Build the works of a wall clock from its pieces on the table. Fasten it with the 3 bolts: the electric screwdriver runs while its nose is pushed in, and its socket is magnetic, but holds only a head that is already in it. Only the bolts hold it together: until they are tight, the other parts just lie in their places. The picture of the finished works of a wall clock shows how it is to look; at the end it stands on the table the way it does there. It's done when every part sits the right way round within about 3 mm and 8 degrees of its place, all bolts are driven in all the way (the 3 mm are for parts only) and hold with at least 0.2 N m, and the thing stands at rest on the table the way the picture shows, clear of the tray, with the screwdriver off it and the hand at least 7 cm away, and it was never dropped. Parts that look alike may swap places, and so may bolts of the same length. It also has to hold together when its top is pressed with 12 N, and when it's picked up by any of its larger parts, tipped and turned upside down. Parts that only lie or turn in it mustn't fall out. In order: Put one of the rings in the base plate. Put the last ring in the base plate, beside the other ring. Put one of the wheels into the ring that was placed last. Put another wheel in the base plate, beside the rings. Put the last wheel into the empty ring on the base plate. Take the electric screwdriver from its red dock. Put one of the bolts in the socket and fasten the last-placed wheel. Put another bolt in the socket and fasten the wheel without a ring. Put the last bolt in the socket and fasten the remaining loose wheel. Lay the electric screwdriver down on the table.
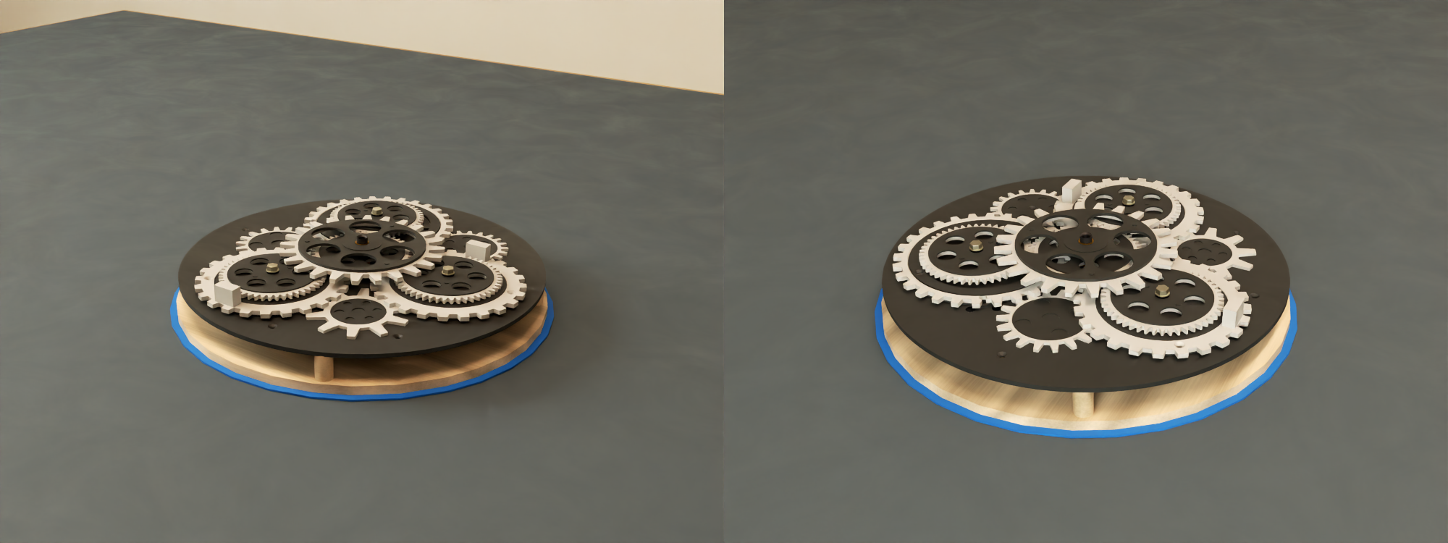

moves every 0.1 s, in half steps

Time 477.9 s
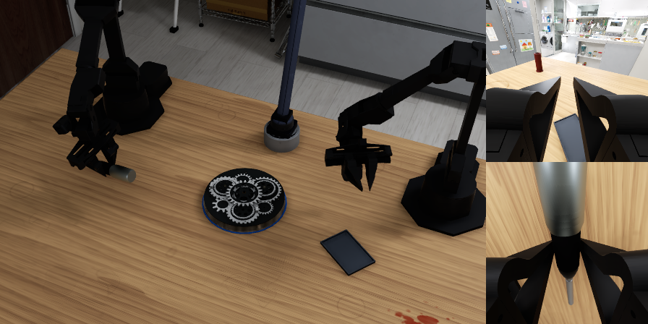C543 R415789551515599504449511414029 L576764504517517403402509485016

R392540512492504545500
R421552510495502532500
R451556506
R475554504499502511500
R490538503
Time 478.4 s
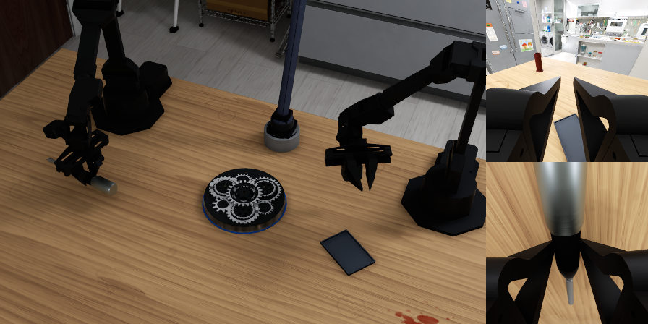C543 R403799553498600503447501415029 L576764504517517403402509485016

R496522501
R500508500498500501500
hold
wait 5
R500500497
R500504497
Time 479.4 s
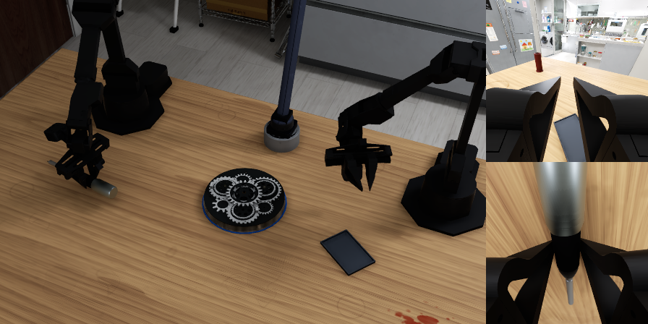C543 R403801554497600503447501415029 L576764504517517403402509485016

R500512497
R502520499
R502524499
R502522499
R500518497
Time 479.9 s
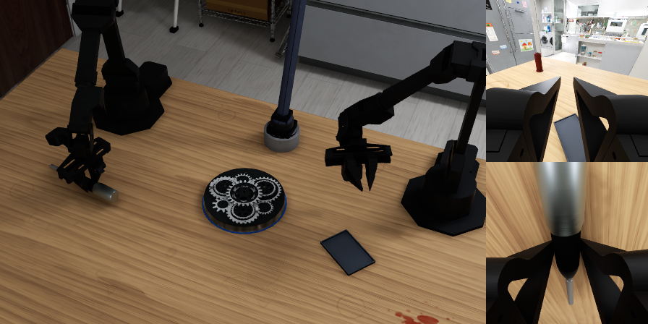C543 R403805554497600503447501415029 L576764504517517403402509485016

R500514497
hold
R500504497
hold
hold
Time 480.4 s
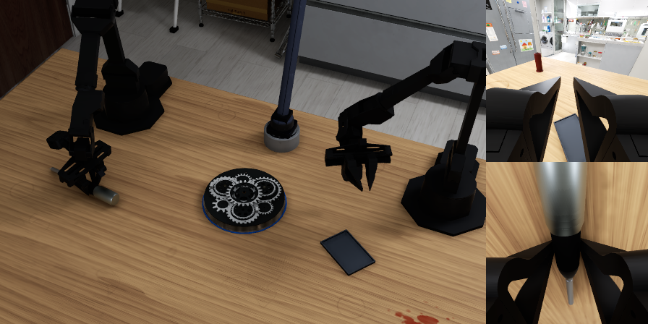C543 R403808554497600503447501415029 L576764504517517403402509485016

hold
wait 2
R500496497498500501519
R499494496
R499490493496500501500
R499488493
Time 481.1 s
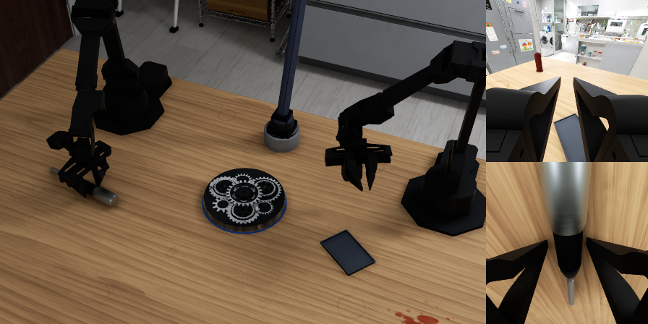C543 R403808554497600503447501415048 L576764504517517403402509485016

R501488492
hold
R501486492
R501480489493500501500
R500472484
R500460484490500500500
R499448483
R499432483490498500500
R499416486
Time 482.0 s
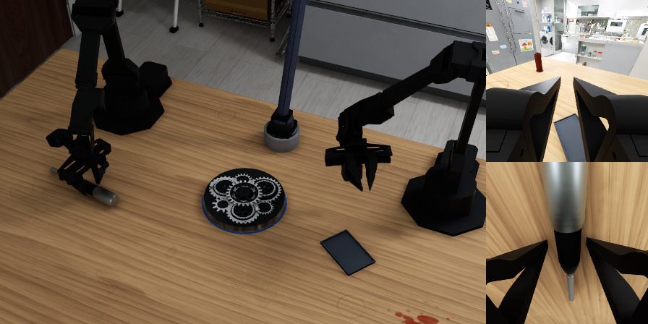C543 R403806554497600503447501415048 L576764504517517403402509485016

R500402487
R503394490490498500500
R504402492
R504420492
R504440492
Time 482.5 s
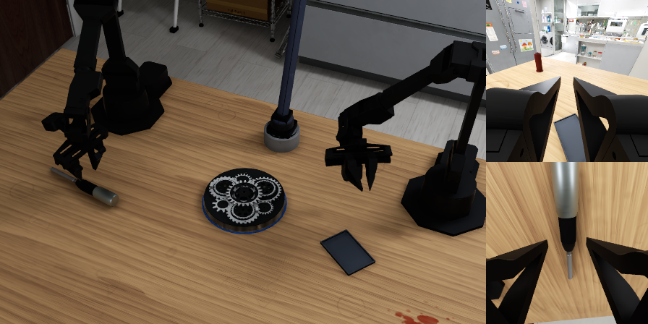C543 R403792554498600502448501415048 L576764504517517403402509485016

hold
hold
hold
R500472490
hold
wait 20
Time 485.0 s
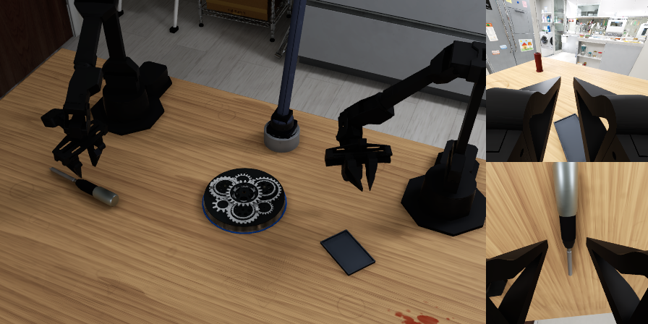C543 R403790554498600502448501415048 L576764504517517403402508485016

hold
hold
hold
hold
hold
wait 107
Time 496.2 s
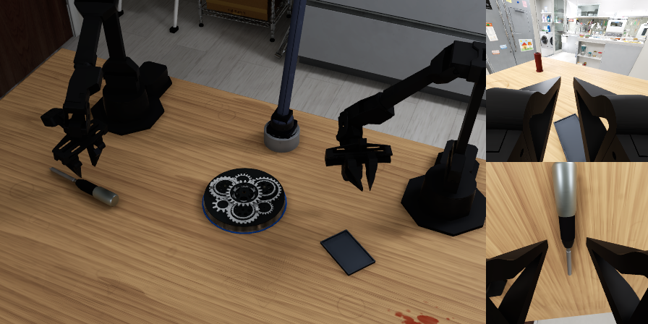C543 R403789553498600502448500415048 L576764504517517403402508485016

hold
hold
hold
hold
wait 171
R498484497494500499512 L496496501501498504511
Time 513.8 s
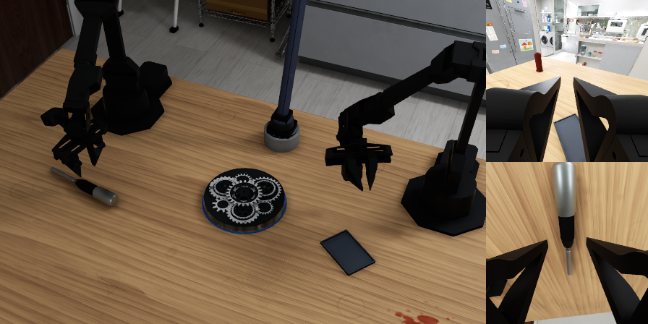C543 R403789553498600501448500415048 L576764504517517403402508485016

R494490505496500501500 L488504504504494505500
R481492515 L478516510512488508520
R464494526 L464532519522476518500
R446490535494500502500 L449544526532466528516
R431486542493500503500 L429554533541458539500
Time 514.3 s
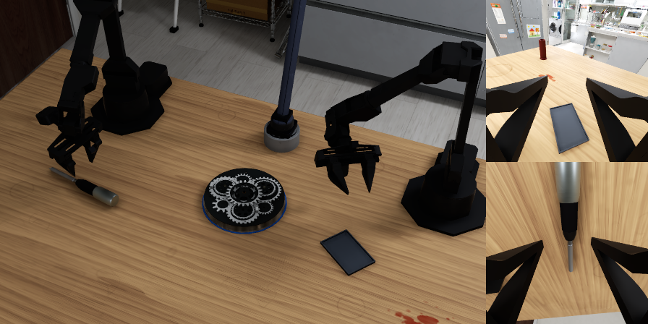C543 R398791558498600503448501414060 L571769507527531409404502472052

R421486545 L413558541548452544515
R417488546 L401560549550450547500
R417490546492502506500 L390560552551448548506
R419490546 L382556554551448551500
R430488543 L373550553551448551500
